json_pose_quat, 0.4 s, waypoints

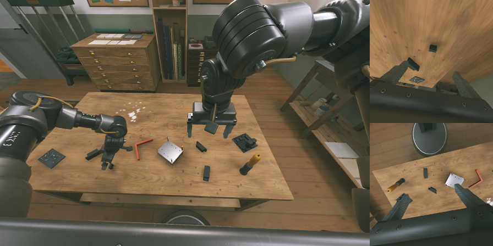R 381 -66 462, 0 0 -100, 0 100 0, 110. L 432 450 139, -2 53 -85, -100 -4 0, 110. Base. Camera 129 3 798, 66 2 -75, 3 -100 0
{"right": {"position": [0.381, -0.066, 0.462], "rotation": [0.002, -0.002, 1.000, 0.002], "gripper": 0.110}, "left": {"position": [0.432, 0.450, 0.139], "rotation": [0.190, -0.693, 0.667, 0.197], "gripper": 0.110}, "base": [0.000, 0.000, 0.000]}

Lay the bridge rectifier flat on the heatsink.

{"left": {"position": [0.429, 0.450, 0.090], "rotation": [0.193, -0.693, 0.666, 0.198]}}
